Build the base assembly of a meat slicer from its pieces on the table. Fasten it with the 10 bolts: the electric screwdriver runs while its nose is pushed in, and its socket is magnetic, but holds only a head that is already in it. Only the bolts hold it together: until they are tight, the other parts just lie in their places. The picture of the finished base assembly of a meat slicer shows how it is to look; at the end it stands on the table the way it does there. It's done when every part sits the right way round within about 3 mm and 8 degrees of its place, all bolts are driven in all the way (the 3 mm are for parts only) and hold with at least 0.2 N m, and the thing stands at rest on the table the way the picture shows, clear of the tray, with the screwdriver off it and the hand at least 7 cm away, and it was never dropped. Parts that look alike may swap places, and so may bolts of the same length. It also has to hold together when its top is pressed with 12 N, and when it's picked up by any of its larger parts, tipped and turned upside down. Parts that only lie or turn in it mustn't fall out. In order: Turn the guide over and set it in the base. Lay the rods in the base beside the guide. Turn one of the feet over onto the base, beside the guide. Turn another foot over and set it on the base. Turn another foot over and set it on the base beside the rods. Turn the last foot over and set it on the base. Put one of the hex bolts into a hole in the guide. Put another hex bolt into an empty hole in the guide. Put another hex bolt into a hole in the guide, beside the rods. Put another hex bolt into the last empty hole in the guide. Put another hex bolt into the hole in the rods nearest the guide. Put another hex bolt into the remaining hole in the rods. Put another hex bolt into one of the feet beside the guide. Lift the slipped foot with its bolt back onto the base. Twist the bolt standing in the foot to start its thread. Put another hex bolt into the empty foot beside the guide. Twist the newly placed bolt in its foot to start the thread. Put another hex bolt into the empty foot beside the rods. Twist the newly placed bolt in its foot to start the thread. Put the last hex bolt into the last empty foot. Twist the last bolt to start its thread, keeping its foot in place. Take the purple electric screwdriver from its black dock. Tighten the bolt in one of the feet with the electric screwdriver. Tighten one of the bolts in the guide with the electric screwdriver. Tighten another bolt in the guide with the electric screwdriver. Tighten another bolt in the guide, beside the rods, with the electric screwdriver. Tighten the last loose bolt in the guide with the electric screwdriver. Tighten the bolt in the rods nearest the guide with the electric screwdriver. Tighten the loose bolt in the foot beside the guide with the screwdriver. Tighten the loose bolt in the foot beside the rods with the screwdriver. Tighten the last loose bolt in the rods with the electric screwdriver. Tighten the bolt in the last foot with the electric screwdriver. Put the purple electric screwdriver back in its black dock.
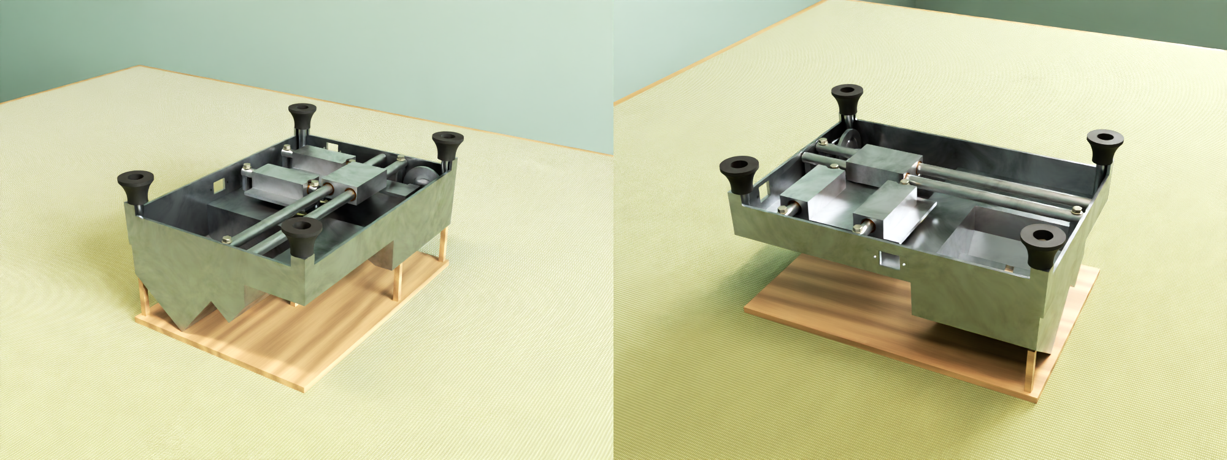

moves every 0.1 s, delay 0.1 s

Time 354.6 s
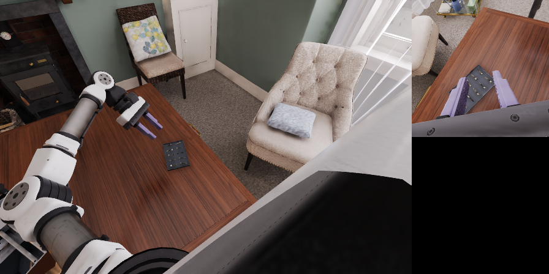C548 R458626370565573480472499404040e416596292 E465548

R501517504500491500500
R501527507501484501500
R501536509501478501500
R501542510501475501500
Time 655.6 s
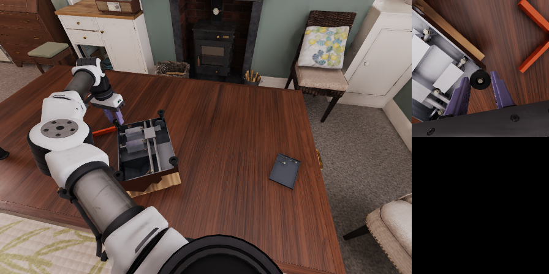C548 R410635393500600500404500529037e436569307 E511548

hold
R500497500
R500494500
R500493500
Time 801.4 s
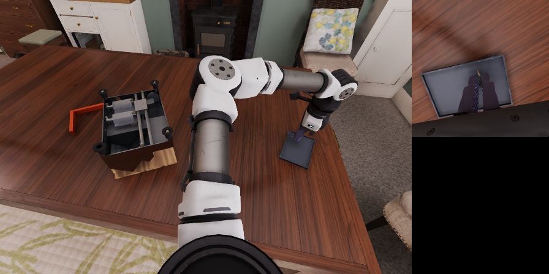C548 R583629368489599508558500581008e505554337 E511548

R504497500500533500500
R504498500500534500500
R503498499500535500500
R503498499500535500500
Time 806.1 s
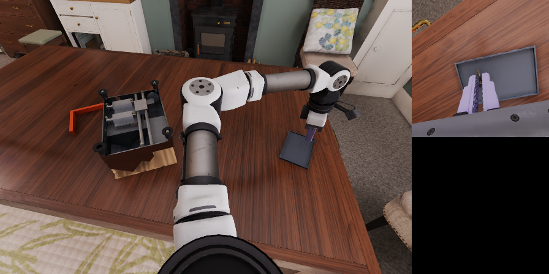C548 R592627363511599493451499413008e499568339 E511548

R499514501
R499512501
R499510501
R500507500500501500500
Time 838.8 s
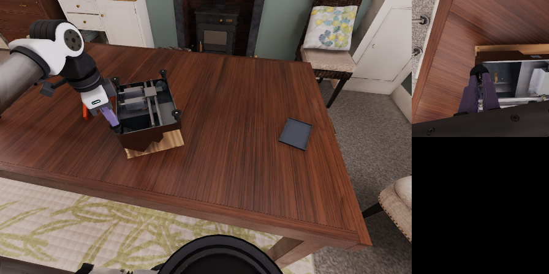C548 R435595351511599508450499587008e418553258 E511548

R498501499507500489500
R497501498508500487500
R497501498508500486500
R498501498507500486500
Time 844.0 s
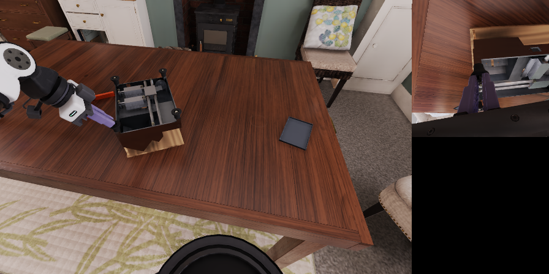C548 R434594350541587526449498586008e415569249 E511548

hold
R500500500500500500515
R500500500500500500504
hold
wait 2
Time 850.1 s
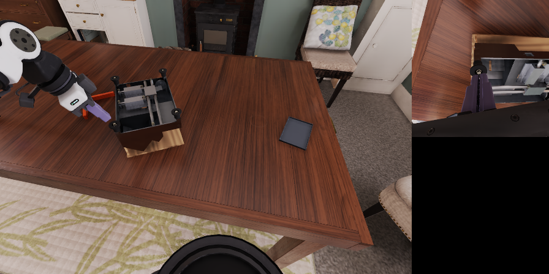C548 R433590350522596518438500579000e418553253 E511548

R503505501486487515500
R503504500490491510500
R502502500494495506500
R501501500497498503500
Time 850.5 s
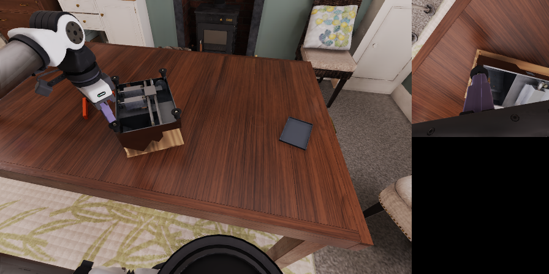C548 R435592350502600502426500568000e422544261 E511548

hold
hold
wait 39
R500501500
R500503500
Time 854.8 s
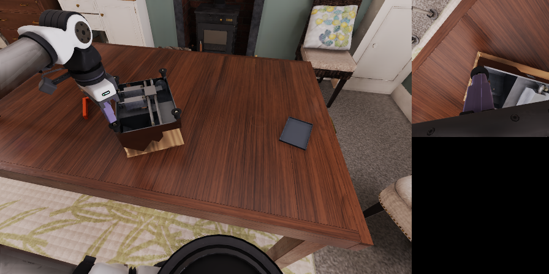C548 R435592350500600501426499567000e422543262 E511548

R500505500
R500507500
R500507500
R500505500
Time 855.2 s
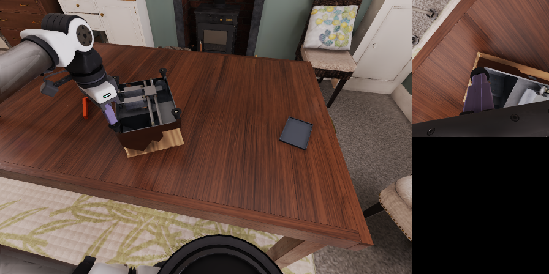C548 R435595350500600501426500567000e421544262 E511548

R500503500
R500502500
R500502500
hold
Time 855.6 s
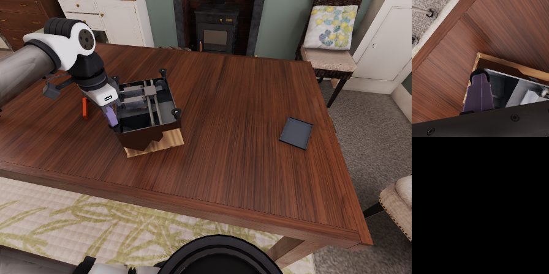C548 R435596350500600501426499567000e421545262 E511548

hold
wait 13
R500502500500508499500
R500502500500519499500
R500502500500533500500
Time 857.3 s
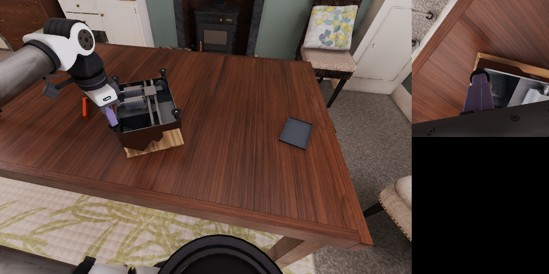C548 R435596350501600501439500580000e421546262 E511548

R500503500500545500500
R500502500500551500500e495517504
R500502500500553500500
R501502501500554500500
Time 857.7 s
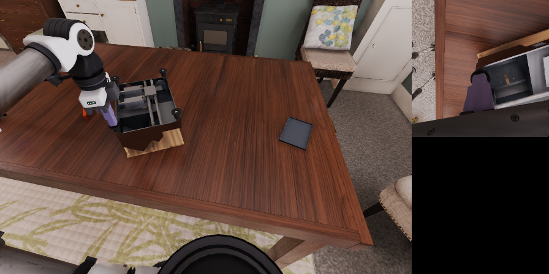C548 R434596350501600500509500600000e419552263 E511548

R500502500500554500500
R500502500500553500500e498507502
R500502500500553500500e500498499
R500502500500554500500
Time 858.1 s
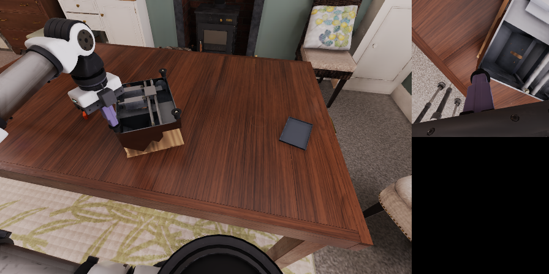C548 R434596351501600500570500571000e419554263 E511548

R500502500500554500500
R500502500500553500500e500500500
R500501500500553500500e501496499
R500502501500501500514
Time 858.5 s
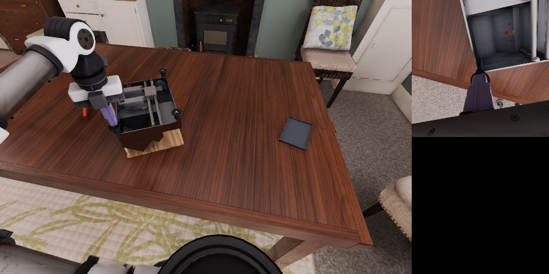C548 R435595351501600500594500534000e418556264 E511548

R500501500500502500505
hold
hold
hold
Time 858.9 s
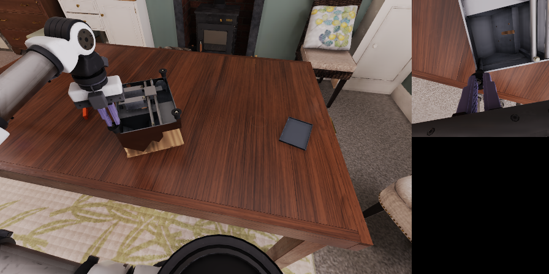C548 R435595351500600500595500532004e418556264 E511548

hold
hold
hold
hold
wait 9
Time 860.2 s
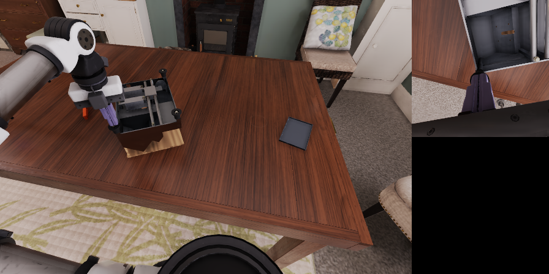C548 R435595351501600500595500532000e418556264 E511548

hold
hold
hold
hold
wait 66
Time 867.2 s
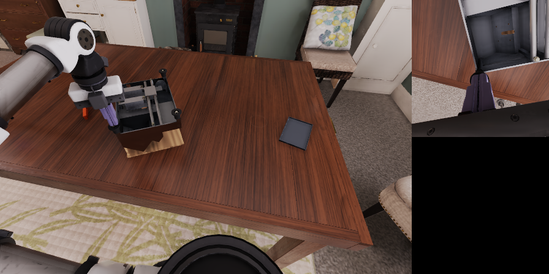C548 R435595351501600500595500532000e418556264 E511548

hold
hold
hold
hold
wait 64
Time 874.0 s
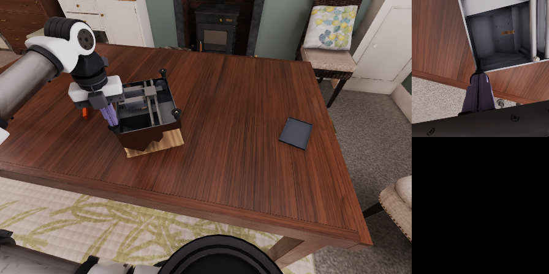C548 R435595351501600500595500532000e418556264 E511548

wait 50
R500500500
hold
R500499500
R500498500
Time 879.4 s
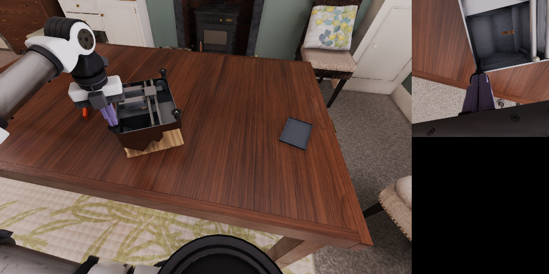C548 R435595351501600500595500532000e418555264 E511548

R499497500500500500540
R500497499500500500540
R500497499500500500540
R500498497500500500540
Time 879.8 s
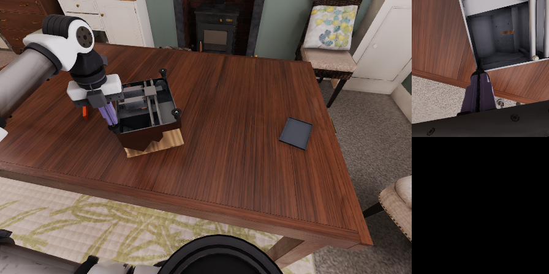C548 R435594351501600500595500532024e418555264 E511548

R500499496
R500500497
hold
hold
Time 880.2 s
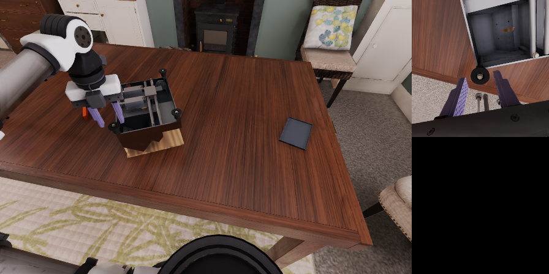C548 R435594350501600500595500532042e418555263 E511548

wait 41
R500502500
R500504500
R500507500
R500508500
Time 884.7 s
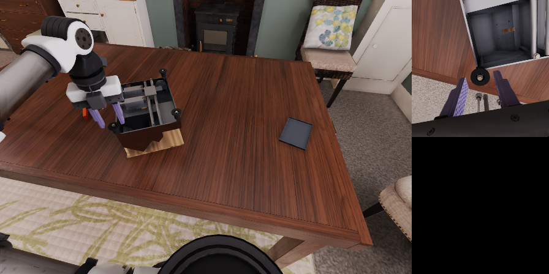C548 R435596350501600500595500532042e418556262 E511548

R500507500
R501505500
hold
hold
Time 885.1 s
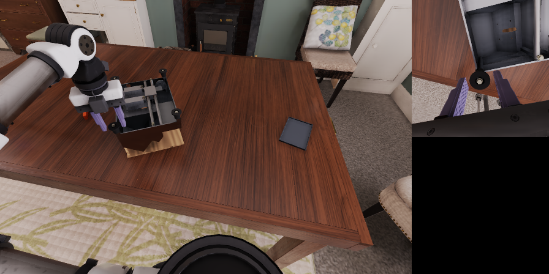C548 R435598350501600500595500532042e418557262 E511548

R500500500499500500480
hold
hold
hold
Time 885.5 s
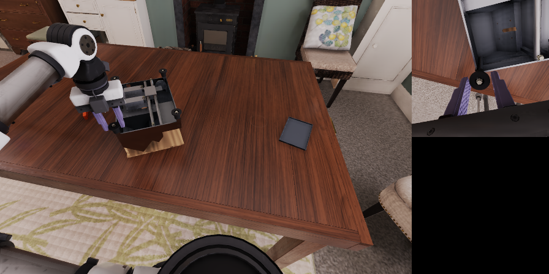C548 R435598350501600499595500532031e418556263 E511548

hold
hold
hold
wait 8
R499498500
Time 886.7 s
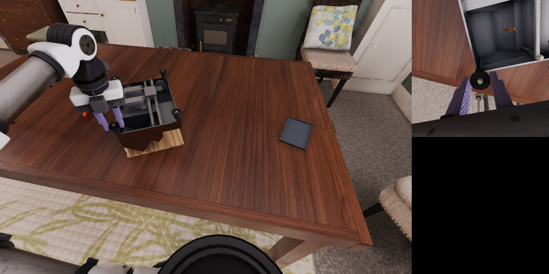C548 R435598350501600499595500532031e418556263 E511548

R499497500
R500495500
R500494500500499500500
R500493501500496500500
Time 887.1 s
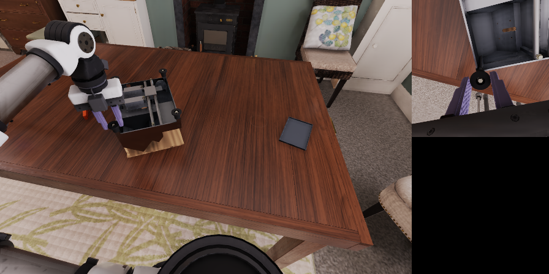C548 R435596350501600499595500533031e418555263 E511548

R500494501500492499500
R500497501500484500500
R500499501500475500500
R500500501500469500500
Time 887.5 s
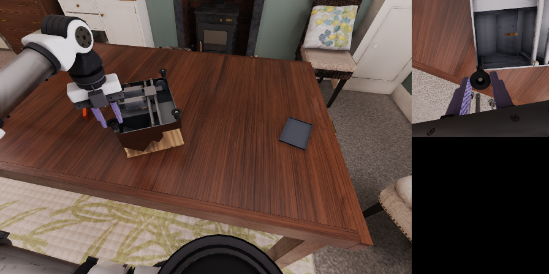C548 R435594350501600499584500554031e419553263 E511548

R500500501501468500500
R500500500500468500500
R500500500500468500500
R500501501500468500500
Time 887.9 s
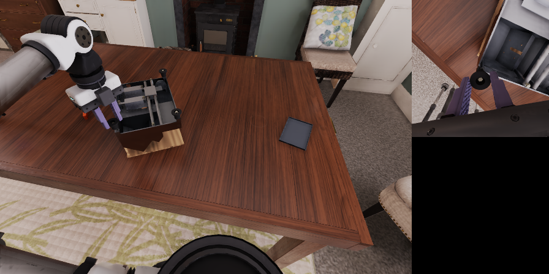C548 R434594350501600500545499589031e420550262 E511548

R501501501500468500500
R501500501500468500500
R500499501500468500500
R500500501500468500500e502494500
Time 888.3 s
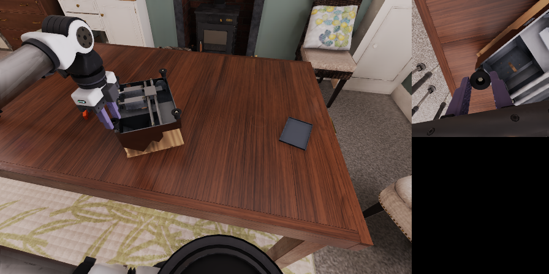C548 R435594350501600500505499600031e421546262 E511548

R500500501500468500500
R500500501500469500500
R500500501500468500500e499504501
R500500501500468500500
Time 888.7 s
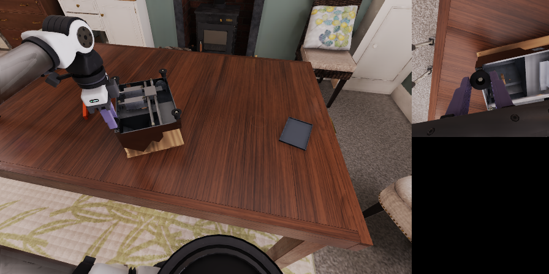C548 R435594350501600501458499591031e421545262 E511548

R500500501500469500500e500500501
R500499500500475500500
R501500500500482500500
R500501501500490500500
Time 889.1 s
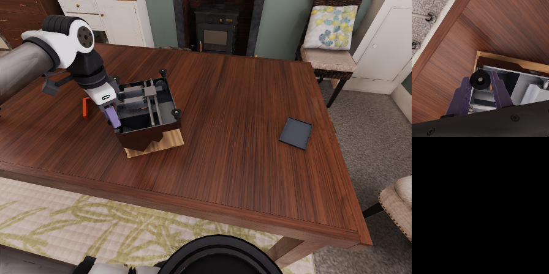C548 R435595351500600501428499569031e422544262 E511548

R500500501500496500500
R500500500
hold
hold
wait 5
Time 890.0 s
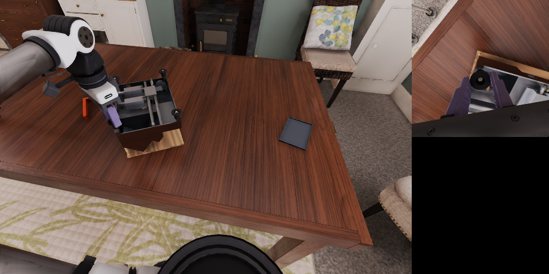C548 R435595351500600501426499567031e422543262 E511548

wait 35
R500501500
hold
R500502499
R499502499
R499503499
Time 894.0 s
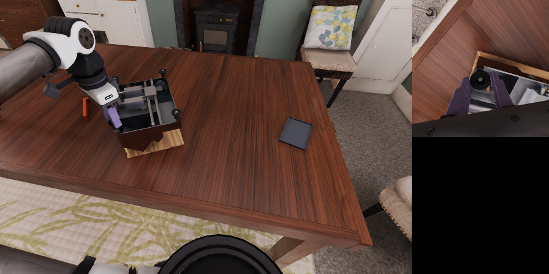C548 R435595351500600501426499567031e422544261 E511548

hold
R500502500
R500502501
R500502501
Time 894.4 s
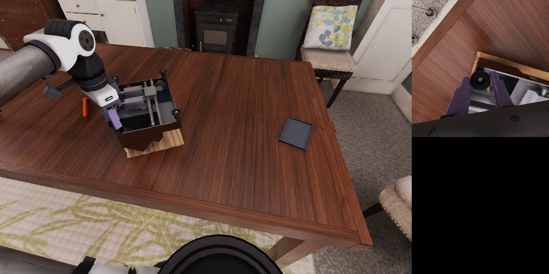C548 R435596351500600501426499567031e422544261 E511548

R500502500
R500502500
R500502500
hold
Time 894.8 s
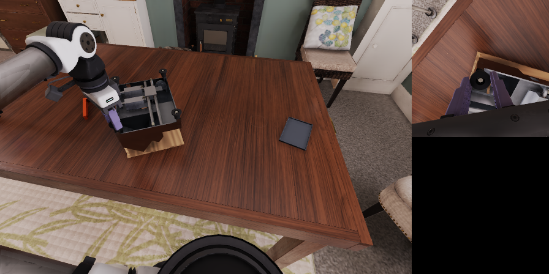C548 R435597351500600501426499567031e421544261 E511548

hold
hold
hold
hold
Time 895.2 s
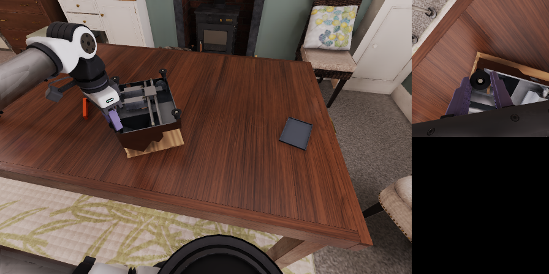C548 R435597351500600501426499567031e421544261 E511548

hold
hold
hold
hold
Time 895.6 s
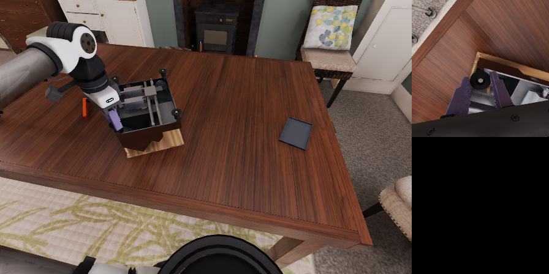C548 R435597351500600501426499567031e421544261 E511548

hold
hold
R500500499
hold
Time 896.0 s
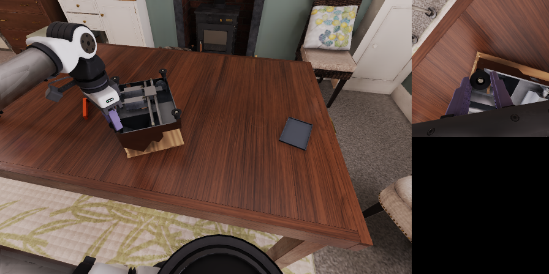C548 R435597350500600501426499567031e421544261 E511548

R501500501
R501500502
R499501501
R498501499
